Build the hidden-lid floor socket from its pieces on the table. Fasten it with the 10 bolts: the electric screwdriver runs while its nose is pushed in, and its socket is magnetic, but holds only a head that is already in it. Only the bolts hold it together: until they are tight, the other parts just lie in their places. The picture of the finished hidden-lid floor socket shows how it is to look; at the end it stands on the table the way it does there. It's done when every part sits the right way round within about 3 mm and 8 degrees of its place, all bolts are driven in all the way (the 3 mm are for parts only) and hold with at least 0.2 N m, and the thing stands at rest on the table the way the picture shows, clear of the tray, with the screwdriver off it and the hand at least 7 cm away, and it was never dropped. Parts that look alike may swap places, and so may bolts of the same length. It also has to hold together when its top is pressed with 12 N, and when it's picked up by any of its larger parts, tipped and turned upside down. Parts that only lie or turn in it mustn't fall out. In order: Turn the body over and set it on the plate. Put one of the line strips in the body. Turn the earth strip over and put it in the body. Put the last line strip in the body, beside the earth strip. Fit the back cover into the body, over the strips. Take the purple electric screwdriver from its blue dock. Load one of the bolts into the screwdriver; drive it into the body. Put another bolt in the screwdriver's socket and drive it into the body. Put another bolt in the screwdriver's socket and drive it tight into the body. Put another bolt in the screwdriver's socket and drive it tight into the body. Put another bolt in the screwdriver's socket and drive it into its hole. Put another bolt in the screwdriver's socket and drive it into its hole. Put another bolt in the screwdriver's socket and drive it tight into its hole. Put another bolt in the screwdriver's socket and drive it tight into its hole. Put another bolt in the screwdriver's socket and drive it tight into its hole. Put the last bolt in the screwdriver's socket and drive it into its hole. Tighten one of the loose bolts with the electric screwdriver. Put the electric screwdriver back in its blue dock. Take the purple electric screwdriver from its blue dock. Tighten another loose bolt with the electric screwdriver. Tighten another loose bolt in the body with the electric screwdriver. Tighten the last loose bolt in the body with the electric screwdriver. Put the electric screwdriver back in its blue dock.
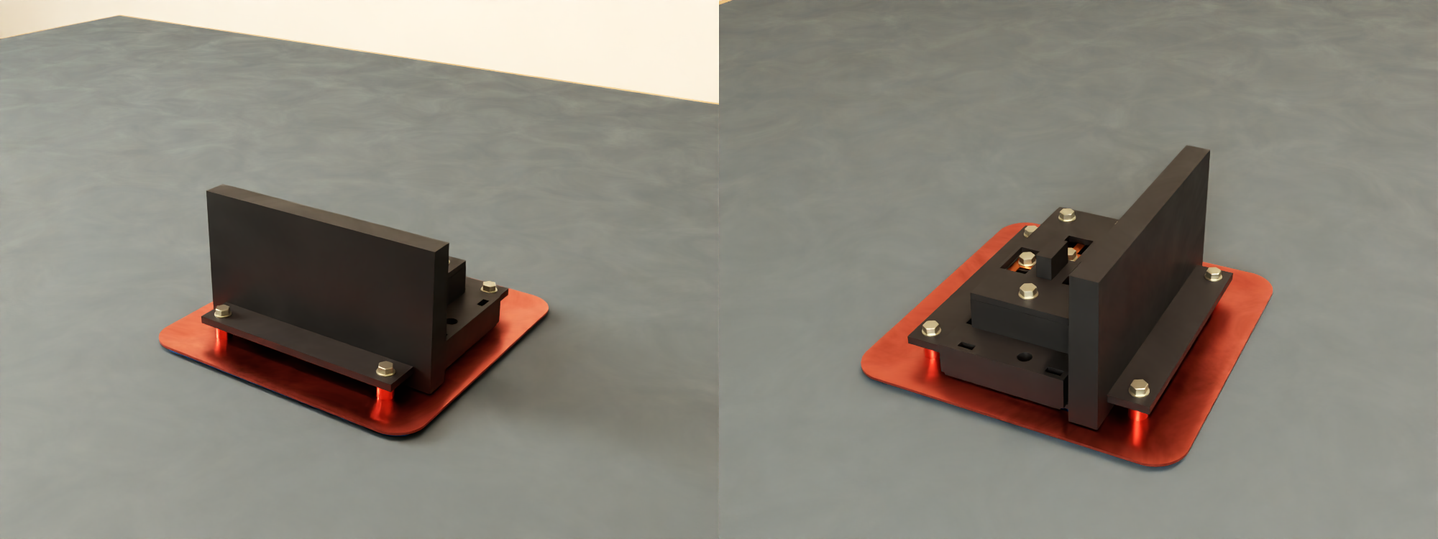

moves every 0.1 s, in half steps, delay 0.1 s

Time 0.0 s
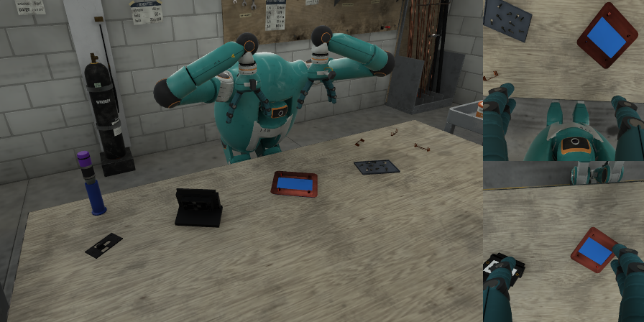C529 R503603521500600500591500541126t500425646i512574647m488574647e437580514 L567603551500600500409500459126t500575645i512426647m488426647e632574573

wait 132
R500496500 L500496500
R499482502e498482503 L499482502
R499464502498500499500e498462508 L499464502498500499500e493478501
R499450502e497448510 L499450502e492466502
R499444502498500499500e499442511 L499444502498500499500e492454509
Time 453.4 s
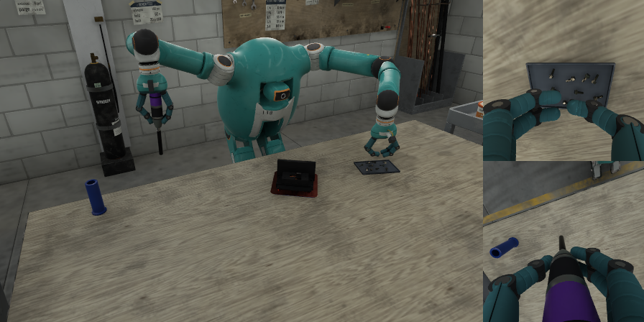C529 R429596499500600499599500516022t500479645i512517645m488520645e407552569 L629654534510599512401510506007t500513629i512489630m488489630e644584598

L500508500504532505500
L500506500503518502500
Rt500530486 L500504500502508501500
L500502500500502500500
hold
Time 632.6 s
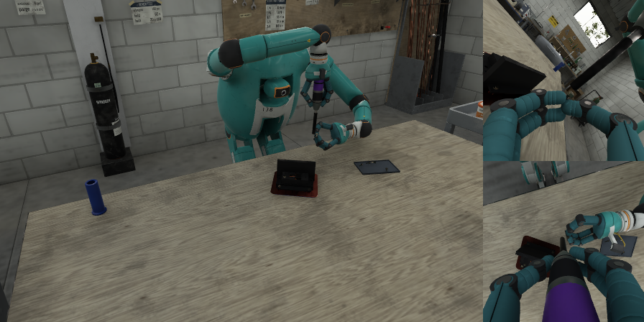C529 R565601543502600504598497521021t500480645i512516646m488520645e491553527 L567638546408497462476427564000t500506629i512495630m488496629e639636640

hold
hold
hold
hold
Li500502498
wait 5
L497500498
L490500497
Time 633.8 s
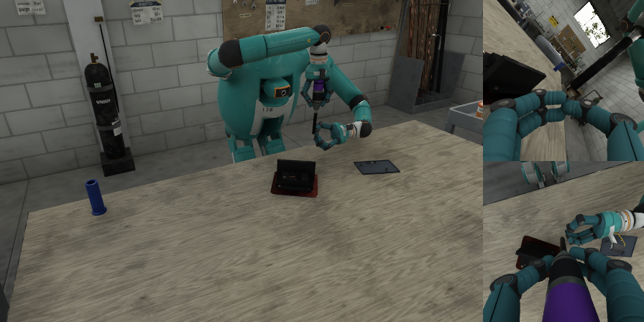C529 R565601543502600504598497521021t500480645i512516646m488520645e491553527 L567638546408497462476427564000t500506628i512495630m488496629e639636640

L489500496
L489500496
L491498495
L495498497
L498496499
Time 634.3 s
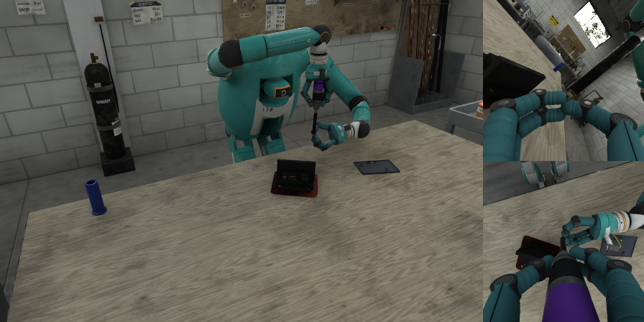C529 R565601543502600504598497521021t500480645i512516646m488520645e491553527 L565637544408497462476427564000t500506628i512495630m488496629e638637639

L498494499
hold
L500498500
L501498498
L499498497
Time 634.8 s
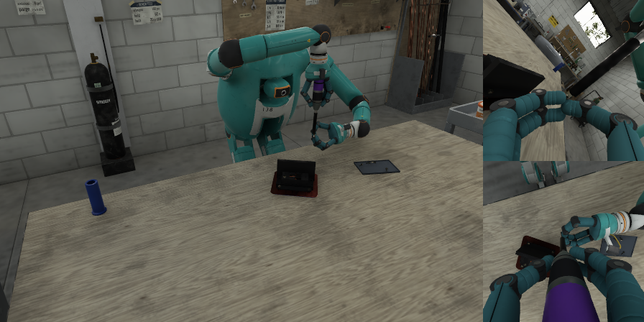C529 R565601543502600504598497521021t500480645i512516646m488520645e491553527 L564637544408497462476427564000t500506628i512494629m488496629e638637638

L497498498
L496498502i500503498
L500498504
L502500504
L506500501
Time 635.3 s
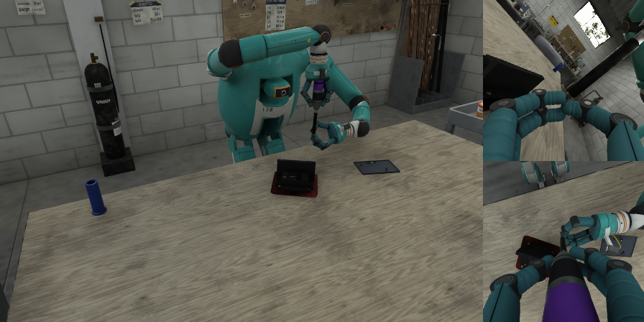C529 R565601543502600504598497521021t500480645i512516646m488520645e491553527 L564636544408497462476427564000t500506628i512494630m488496629e638637638

hold
L501500498
R500498500498492499500 L498502496
R500498500498472499500 L497502498
R500498500500456500500
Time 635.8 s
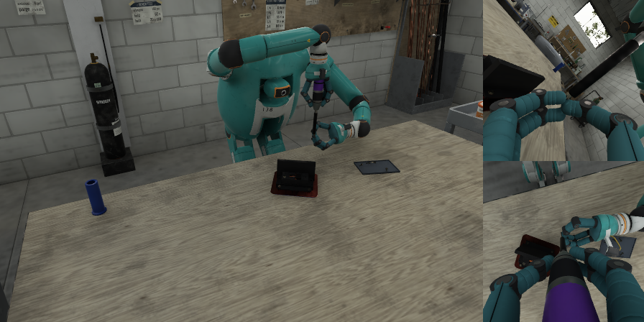C529 R565601543503600504595496530021t500480645i512516646m488520645e491553527 L564636544408497462476427564000t500506628i512494630m488496629e638637638

R500498500499450502500e506502501
R500496500499450502500
R499496502500450500500
R499500502500450500500
R500498500500450500500 L499498502
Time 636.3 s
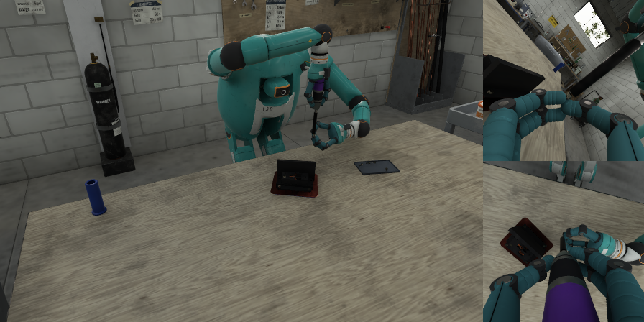C529 R565601543500600504571497571021t500480645i512516646m488520645e493555527 L564637544408497462476427564000t500506628i512494630m488496629e638636638

R501496498500450500500
R500496500500450500500e504500500
R500498500500450500500
R500498500500452500500
R502496501500468500500
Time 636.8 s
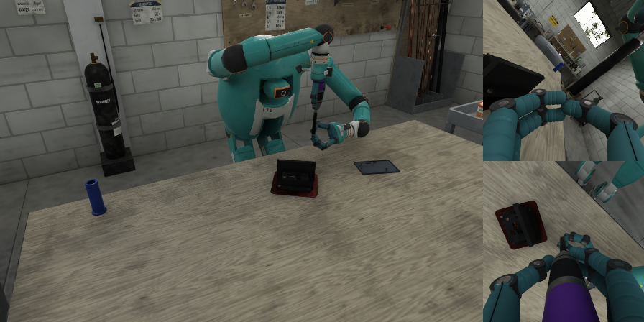C529 R565601543498600504534497594021t500480645i512516646m488520645e494556527 L564636544407497462476427564000t500506628i512494630m488496629e638637638

R500498500500506500500
R501498498500538500500 L500500500
R500498500500550500500 L500498500
R499498502500550500500e493488501 L500496500
R499498502500550500500 Le504494500
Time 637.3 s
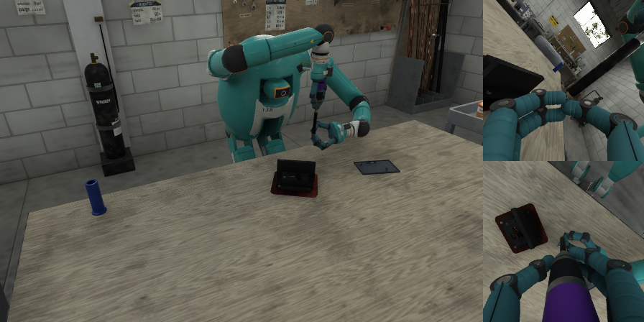C529 R565601543499600504555497583021t500480645i512516646m488520645e493556527 L564636544408497462476427564000t500506628i512494630m488496629e639637638

R500498500500550500500
R500496500498548499500 L501496498500500500500
R498504499500550500500
R498496499500550500500
R500496500500550500500
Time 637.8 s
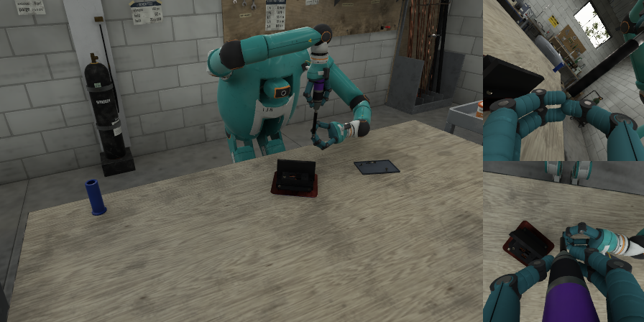C529 R565601543501600504585497552021t500480645i512516646m488520645e492553527 L564636544408497462476427564000t500506628i512494630m488496629e639636638

R500498500500550500500 L501498503
R500498500501542498500
R500498500500522500500 L499498502
R500498500500506500500
hold
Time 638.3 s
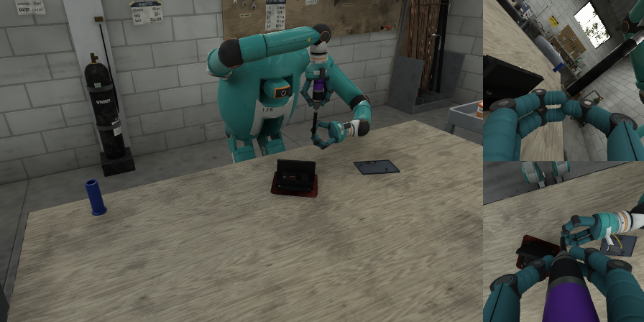C529 R565600543502600504598497521021t500480645i512516646m488520645e491552527 L564636544408497462476427564000t500506628i512494630m488496629e639636638

hold
hold
L500502500
L500506500
L500510500
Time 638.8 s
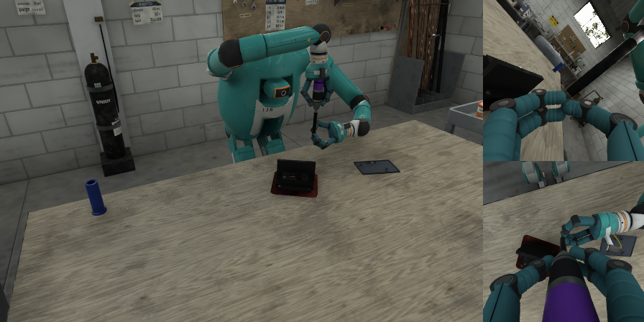C529 R565601543502600504598497521021t500480645i512516646m488520645e491552527 L564636544408497462476427564000t500506629i512494630m488496629e639636638

L500512500
L500512500
L500510500
Ri500480490 L502508501
L503510502
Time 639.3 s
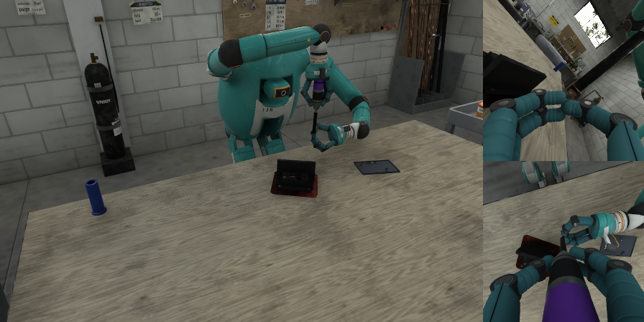C529 R565601543502600504598497521021t500480645i512516646m488520645e491552527 L564639544408497462476427564000t500506629i512494630m488496629e638637639

L510508503t500500501
L515502506
L515500506
hold
hold
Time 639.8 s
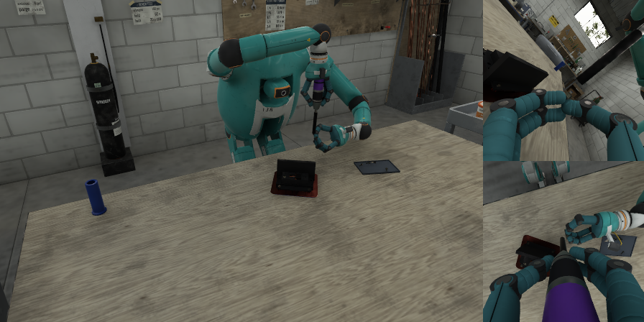C529 R565601543503600504598497521021t500480645i512516646m488520645e491552527 L567640545408497462476427564000t500506629i512494630m488496629e638637640

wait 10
Lt500499500
hold
hold
L497500498
L493498496
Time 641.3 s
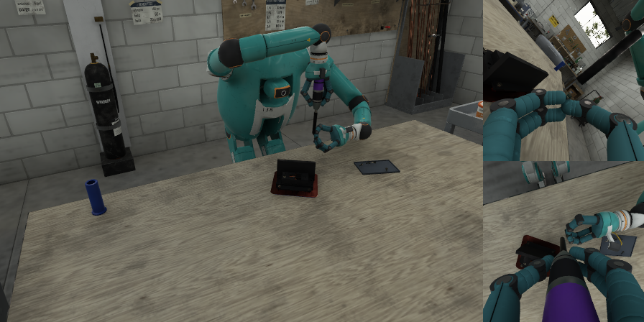C529 R565601543502600504598497521021t500480645i512516646m488520645e491552527 L567640545408497462476427564000t500506629i512494630m488496629e638637640

L489498496
L485498494
L488490493
L493482496
L497484501
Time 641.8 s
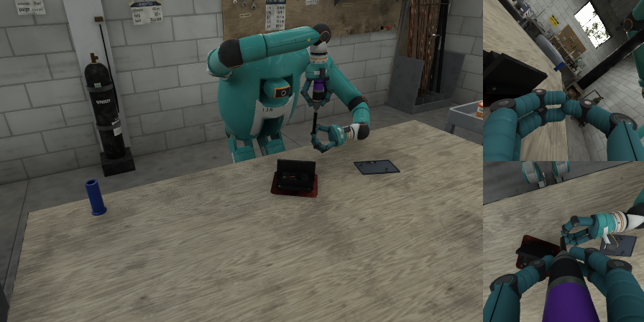C529 R565601543502600504598497521021t500480645i512516646m488520645e491552527 L564639544408497462476427564000t500506629i512494630m488496630e638638638

L499490502
L499494502
L500494500
hold
L502500497
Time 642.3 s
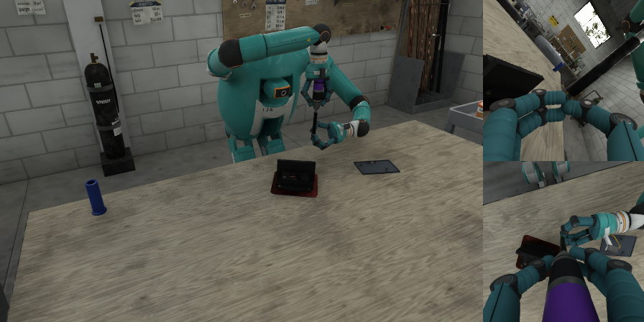C529 R565601543502600504598497521021t500480645i512516646m488520645e491552527 L564636544408497462476427564000t500506629i512494630m488496629e639636638

L499500497
L497500501
L497500505
L499500506
L502500504
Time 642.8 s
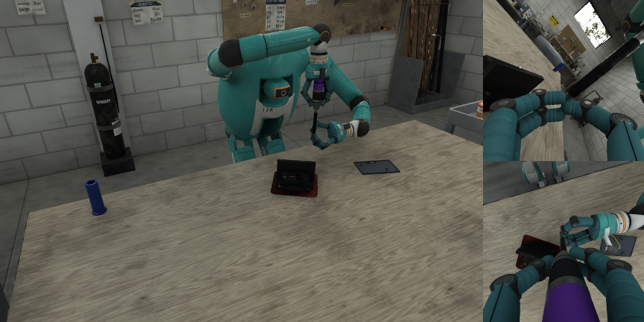C529 R565601543502600504598497521021t500480645i512516646m488520645e491552527 L564636544408497462476427564000t500506629i512494630m488496629e639636638

L506500501
hold
R500498500500498500500 L499500497
R500498500500482500500
R502498501500462500500 L500500500
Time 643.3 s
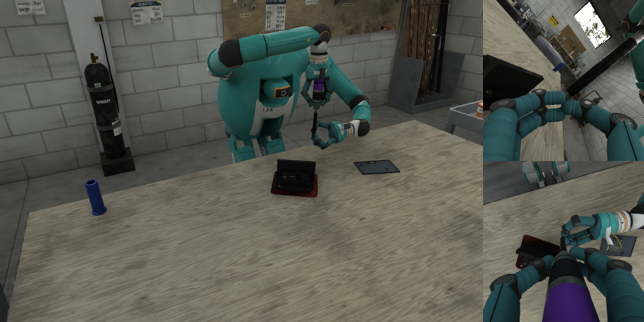C529 R565601543502600504598497522021t500480645i512516646m488520645e491552527 L564636544408497462476427564000t500506629i512494630m488496629e639636638

R502500501500452500500
R500500500500450500500e504504500
R500498500500450500500
R499498502500450500500
R499500502500450500500
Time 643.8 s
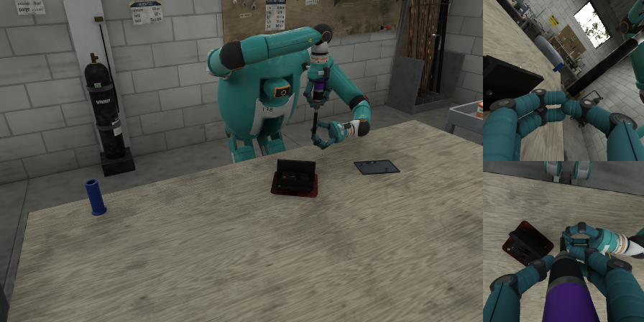C529 R565600543501600504580497560021t500480645i512516646m488520645e492554527 L564636544408497462476427564000t500506629i512494630m488496630e639636638

R500498500498450499500
R500498500498450499500
R498498499500450500500e504500500
R499498502500450500500
R499498502500456500500
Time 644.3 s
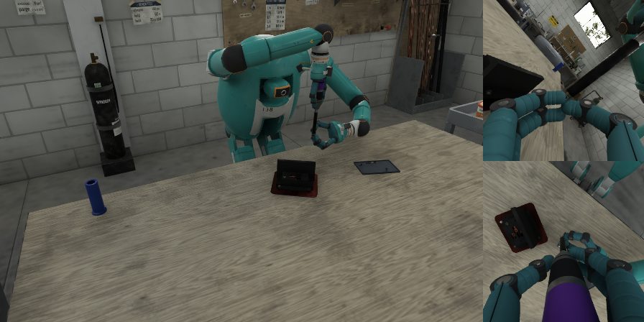C529 R565601543499600504543497590021t500480645i512516646m488520645e494556527 L564636544408497462476427564000t500506629i512494630m488496630e639636638

R500496500500490500500 L500496500
R501500498499528502500i500480491
R500500500500546500500
R502500501500550500500
R500500500500552500500 L500498500
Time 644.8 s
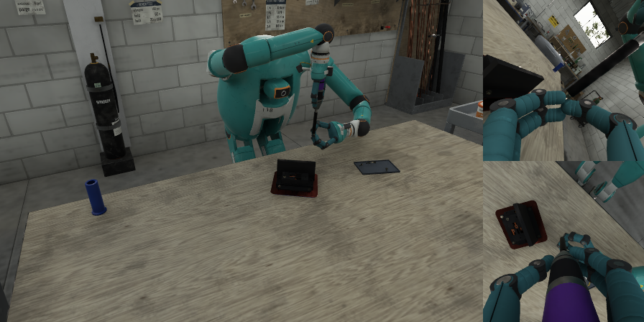C529 R565601543499600504543497590021t500480645i512516646m488520645e494556527 L564636544408497462476427564000t500506629i512494630m488496630e639637638

R500498500500552500500e492488502
R497498501500550500500
R497498501500548500500
R498502499500550500500 L499502502
R500496500500550500500
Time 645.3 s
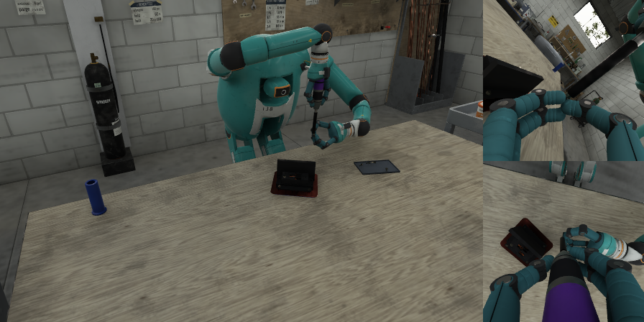C529 R565601543501600505580497559021t500480645i512516646m488520645e492554527 L564636544408497462476427564000t500506629i512494630m488496630e638636638

R500498500500550500500e495486502
R501500498500548500500 Le505500498
R501498498500530500500
R500492500498510499500
hold
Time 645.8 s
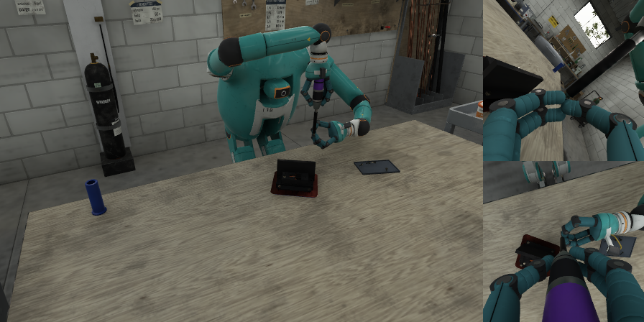C529 R565600543503600504598496522021t500480645i512516646m488520645e491550528 L564634544408497462476427564000t500506629i512494630m488496630e639635638

R500498500 L500498500
hold
L499500502
L499504502
L499506502
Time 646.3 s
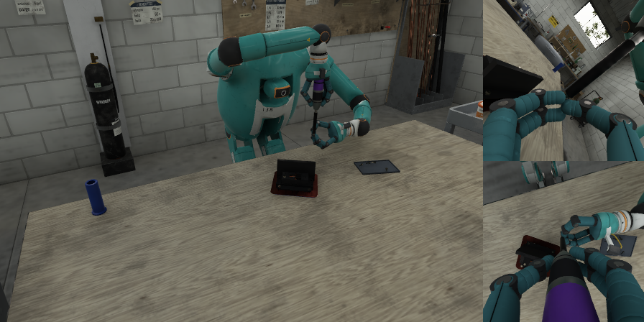C529 R565601543503600504598497521021t500480645i512516646m488520645e491551528 L564635544408497462476427564000t500506629i512494630m488496630e639636638

L500508500
L500510500
L500512500
L502510501
L502510501
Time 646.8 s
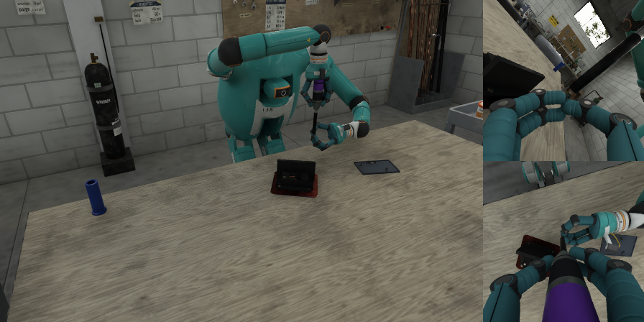C529 R565601543502600504598497521021t500480645i512516646m488520645e491551528 L564638544408497462476427564000t500506629i512494630m488496630e638637639

L506508501
L516504504
L518500505
hold
hold
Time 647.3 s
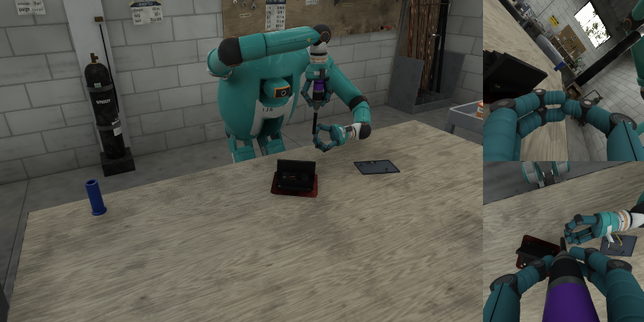C529 R565601543502600504598497521021t500480645i512516646m488520645e491551528 L567639545408497462476427564000t500506629i512494630m488496630e638637640

L500500500
hold
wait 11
L498500499496500502500
L495502497493500505500
L490502497490500506500
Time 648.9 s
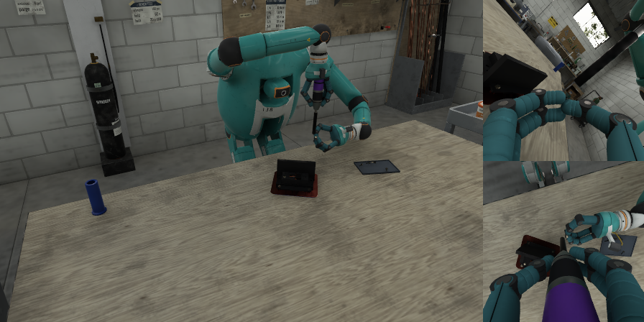C529 R565601543502600504598497521021t500480645i512516646m488520645e491551528 L567639545408494462478428566000t500506629i512494630m488496630e637639640

L489498496489500507500
L490488494491500508500
L491478495493500505500
L495480497496500502500
L498490499
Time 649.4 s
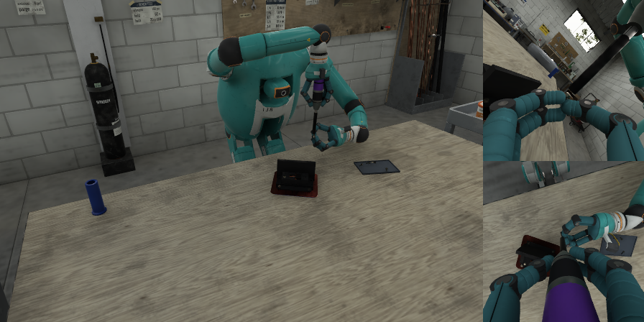C529 R565601543502600504598497521021t500480645i512516646m488520645e491551528 L564636544408487463481432571000t500506629i512494630m488496630e633642639

L500494500
hold
L500496500
L499498497
L497498498
L495498502
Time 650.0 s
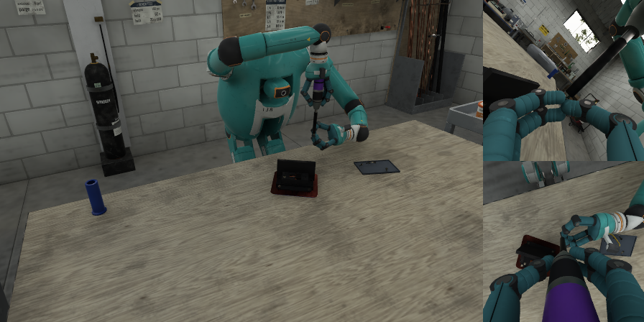C529 R565600543503600503598497521021t500480645i512516646m488520645e491551528 L564635543408487463481432571000t500506629i512494630m488496630e633641638

L499500506
L503500506
L505500503
hold
L502498497
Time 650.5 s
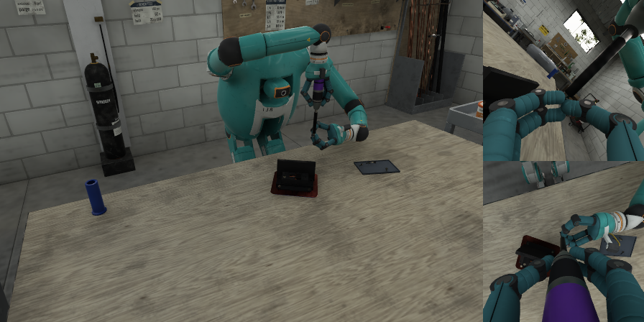C529 R565601543503600504598497521021t500480645i512516646m488520645e491551528 L564635544408487463481432571000t500506629i512494630m488496630e633642639

R498498499499498502500 L500498496
R500498500499480502500 L498500496
R502498501500460500500
R500500500500450500500
R500500500500448500500
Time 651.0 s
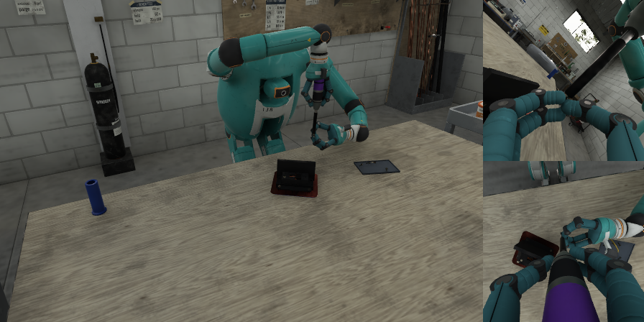C529 R565601543502600504591497540021t500480645i512516646m488520645e491553527 L564635543408487463481432571000t500506629i512494630m488496630e633641638

R500498500500450500500 Lt500498499i500502499
R499498502500450500500
R499496502500450500500
R499496502500450500500
R500498500499450502500
